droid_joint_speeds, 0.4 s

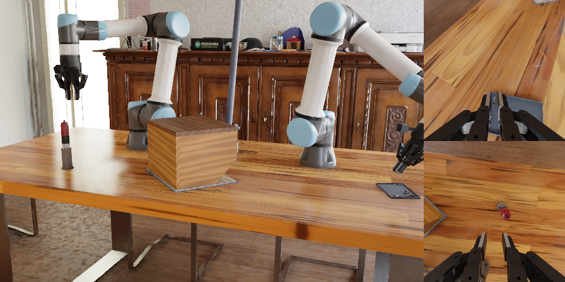R joints -27 -12 108 96 90 -33, 480 -482 302, 0 0 -100, 11 -99 0, 27. L joints -74 10 117 99 66 -141, 386 717 107, 28 -52 -81, -87 -49 0, 10. Camera 1868 603 491, -92 -33 -22, -34 94 0

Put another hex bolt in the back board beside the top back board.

[0.00, 0.00, 0.00, 0.00, 0.00, 0.00, 0.68, -0.05, 0.29, 0.06, 0.29, -0.02, -0.05, 0.88]
